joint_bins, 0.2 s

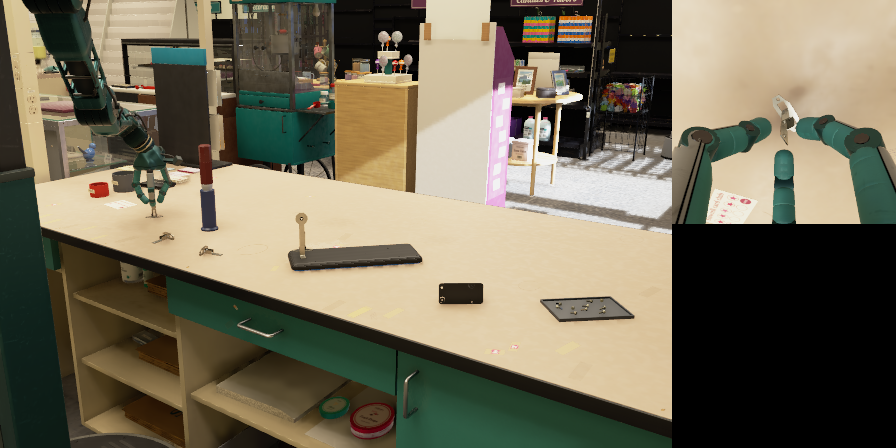R joints -42 35 46 -36 -59 -116, 505 307 52, 0 0 -100, -99 16 0, 27, tips 0 -22 153, 19 11 153, -19 11 152. Torso joints 743. Base. Camera -691 -1284 543, 76 58 -28, 61 -79 -1

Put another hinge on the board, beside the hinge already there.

128 129 122 126 132 131 47 128 128 128 128 128 128 128 128 128 128 128 128 128
